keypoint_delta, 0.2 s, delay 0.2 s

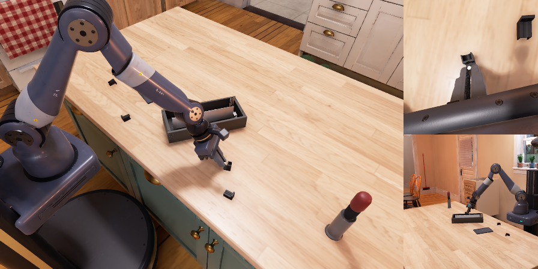R 69 719 539, 47 87 -15, -29 0 -96, 6. Base. Camera 748, 0 74 68, 100 0 0

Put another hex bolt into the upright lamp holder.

R502506499498500495500500504 B500500500
